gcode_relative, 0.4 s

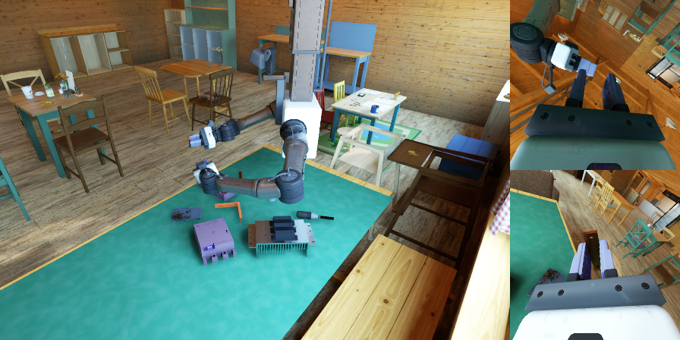R 528 222 375, 92 37 -8, 34 -73 59, 18. L 459 353 322, 34 -94 -9, 88 35 -33, 30. Base. Camera 203 1525 1024, 2 -85 -53, -100 -2 0

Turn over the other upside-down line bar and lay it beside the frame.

T1 G91 G1 X-41.4 Y-11.6 Z-85.0 A-4.0 B21.8 C-5.4 S0.0
